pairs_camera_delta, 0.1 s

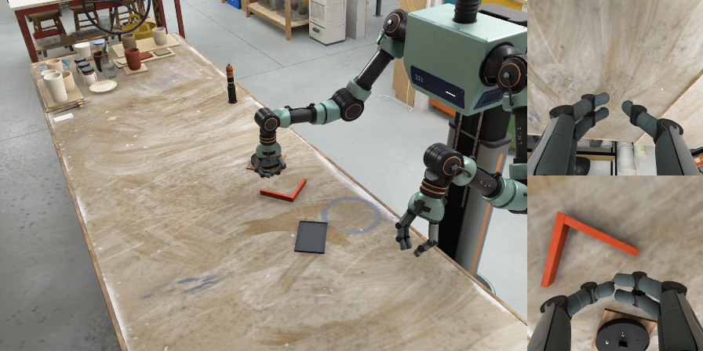R 24 1 1848, 6 82 57, -100 6 0, 0, tips 0 -9 130, 12 7 131, -12 6 130. L 374 180 1255, -22 92 33, 60 39 -69, 17, tips 0 18 146, 12 -16 146, -12 -16 146. Base. Camera 1108, -6 -82 -57

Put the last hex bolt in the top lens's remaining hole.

R: position x=-13 y=-21 z=+22 rotation rx=-1.0 ry=-14.8 rz=-10.3 grip=+1 thumb thumb_x=+0 thumb_y=+1 thumb_z=+0 index index_x=+0 index_y=-1 index_z=+0 middle middle_x=+0 middle_y=+0 middle_z=+0 | L: position x=+0 y=+0 z=+0 grip=+1 thumb thumb_x=+0 thumb_y=+0 thumb_z=+0 index index_x=+0 index_y=+1 index_z=+0 middle middle_x=+0 middle_y=+0 middle_z=+0 | base forward=+0 left=+0 turn_left=+0.0
